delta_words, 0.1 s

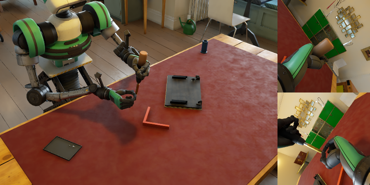R -8 789 1091, 99 -7 12, 13 7 -99, 0, tips 18 39 106, 19 51 108, 7 43 70, -10 41 62, -22 40 56. L 2 624 1018, -11 5 -99, -98 -15 10, 0, tips 14 -49 121, 23 -43 123, 5 -46 123, -9 -33 64, -21 -36 65. Base. Camera 1720, 0 58 82, 100 0 0

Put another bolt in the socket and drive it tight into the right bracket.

R left 1 down 2 away 1t500502500i500498499m500500500r500500500l500500500 L left 1 tipaway 0t495485493i495511494m500512492r500496496l501497493 B500500500
